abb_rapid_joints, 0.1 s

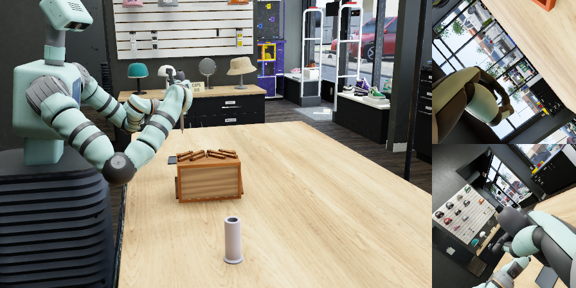R joints 44 38 -14 113 126 -56 68, 446 -37 365, -50 86 11, 86 51 -2, 0, tips 11 48 97, 17 24 95, 5 36 64. L joints 46 26 -51 128 12 -130 26, 494 139 224, 60 78 -18, -79 61 0, 0, tips 15 -34 90, 16 -43 91, 5 -36 59. Torso joints 209. Base. Camera 354 -1507 543, 16 95 -27, 99 -17 -3
T_ROB_R: MoveAbsJ [43.5,37.7,-14.0,112.9,126.4,-55.7,68.2], vmax, fine, tool0;
T_ROB_R: g_MoveTo 0.0;
T_ROB_R: Set_thumb [11.1,47.8,97.0];
T_ROB_R: Set_index [17.5,24.2,95.5];
T_ROB_R: Set_middle [4.9,35.6,63.6];
T_ROB_L: MoveAbsJ [46.0,26.5,-50.7,128.4,11.5,-130.4,26.1], vmax, fine, tool0;
T_ROB_L: g_MoveTo 0.0;
T_ROB_L: Set_thumb [15.0,-34.5,89.7];
T_ROB_L: Set_index [16.0,-43.1,91.4];
T_ROB_L: Set_middle [5.5,-36.5,58.6];
Set_torso [209.3];
Set_base [0.0,0.0,0.0];

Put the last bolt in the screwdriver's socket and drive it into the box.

T_ROB_R: MoveAbsJ [35.7,44.1,-8.7,119.2,122.5,-51.7,70.6], vmax, fine, tool0;
T_ROB_R: Set_thumb [17.9,58.7,91.1];
T_ROB_R: Set_index [18.7,17.3,90.4];
T_ROB_R: Set_middle [5.1,35.2,60.7];
T_ROB_L: MoveAbsJ [45.1,24.0,-43.1,131.4,14.6,-139.3,23.6], vmax, fine, tool0;
T_ROB_L: Set_thumb [15.4,-35.7,89.2];
T_ROB_L: Set_index [15.5,-42.6,91.5];
T_ROB_L: Set_middle [5.4,-36.5,59.0];
Set_base [0.0,-0.1,0.0];
